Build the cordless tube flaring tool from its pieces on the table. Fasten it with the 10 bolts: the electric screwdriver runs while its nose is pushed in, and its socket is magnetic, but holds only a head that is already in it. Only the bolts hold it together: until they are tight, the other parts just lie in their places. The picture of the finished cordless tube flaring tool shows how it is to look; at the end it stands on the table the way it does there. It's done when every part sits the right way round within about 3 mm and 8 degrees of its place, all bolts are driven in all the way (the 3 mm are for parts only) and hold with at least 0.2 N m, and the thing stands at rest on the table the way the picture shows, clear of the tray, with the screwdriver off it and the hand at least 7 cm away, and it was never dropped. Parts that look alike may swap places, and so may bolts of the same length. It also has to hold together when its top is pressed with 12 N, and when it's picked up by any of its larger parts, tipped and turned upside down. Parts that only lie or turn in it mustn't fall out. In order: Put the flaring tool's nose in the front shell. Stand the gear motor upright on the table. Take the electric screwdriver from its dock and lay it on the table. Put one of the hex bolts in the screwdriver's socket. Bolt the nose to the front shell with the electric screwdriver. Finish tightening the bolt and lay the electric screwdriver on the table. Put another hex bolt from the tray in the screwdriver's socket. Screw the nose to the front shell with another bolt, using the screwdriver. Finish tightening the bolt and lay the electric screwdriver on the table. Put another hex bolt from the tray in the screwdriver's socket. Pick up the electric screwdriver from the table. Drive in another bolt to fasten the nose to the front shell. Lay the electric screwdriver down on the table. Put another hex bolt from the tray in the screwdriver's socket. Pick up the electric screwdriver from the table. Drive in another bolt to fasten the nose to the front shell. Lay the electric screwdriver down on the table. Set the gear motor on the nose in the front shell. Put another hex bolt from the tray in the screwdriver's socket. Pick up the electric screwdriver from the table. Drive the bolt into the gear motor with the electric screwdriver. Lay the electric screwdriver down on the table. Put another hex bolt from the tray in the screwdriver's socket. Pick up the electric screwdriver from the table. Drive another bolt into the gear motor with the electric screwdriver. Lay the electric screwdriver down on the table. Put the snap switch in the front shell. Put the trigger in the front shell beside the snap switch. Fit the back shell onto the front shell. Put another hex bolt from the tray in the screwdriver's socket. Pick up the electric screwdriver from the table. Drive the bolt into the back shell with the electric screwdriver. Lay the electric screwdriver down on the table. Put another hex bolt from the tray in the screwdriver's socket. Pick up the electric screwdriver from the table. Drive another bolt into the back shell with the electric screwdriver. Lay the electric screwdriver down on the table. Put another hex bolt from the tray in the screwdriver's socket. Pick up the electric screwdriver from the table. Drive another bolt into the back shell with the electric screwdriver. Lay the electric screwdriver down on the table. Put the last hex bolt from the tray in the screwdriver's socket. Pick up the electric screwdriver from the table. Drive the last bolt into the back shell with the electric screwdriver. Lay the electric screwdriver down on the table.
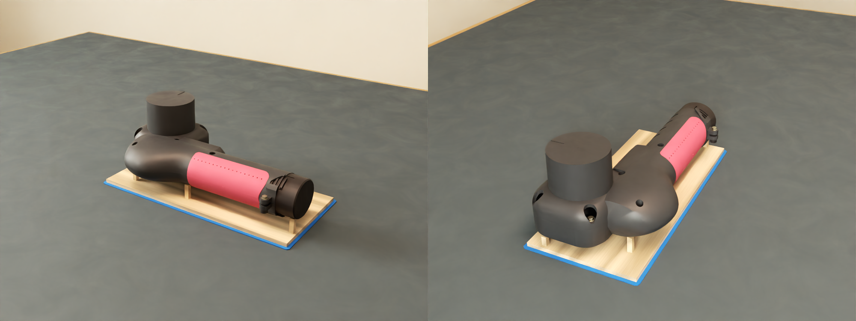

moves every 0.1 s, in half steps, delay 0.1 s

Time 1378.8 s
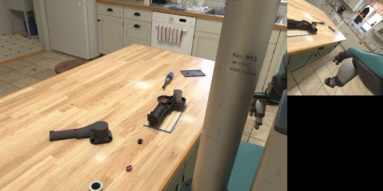C528 R606616433501600505523495597058t515510624i524584626m507583626e594484366

hold
hold
hold
hold
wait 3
R502500498
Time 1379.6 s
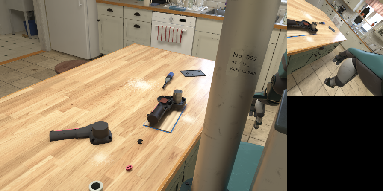C528 R605616433501600505523495597058t515510624i524584626m507583626e594484366

R500500500
hold
hold
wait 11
B500500502
R496500502500498500500 B500500506
